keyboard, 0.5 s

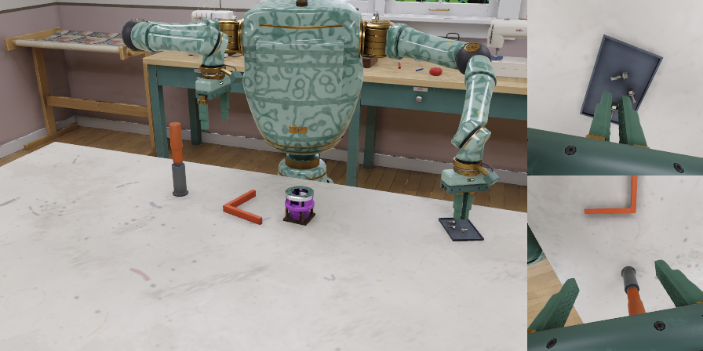R -141 463 1450, -1 100 0, -44 0 -90, 96. L 499 667 1255, 0 100 -4, -99 -1 -15, 11. Base. Camera 705, -1 40 92, 100 1 0

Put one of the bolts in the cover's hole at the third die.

L> a107 r27 w15 k11 e4 j1 x10
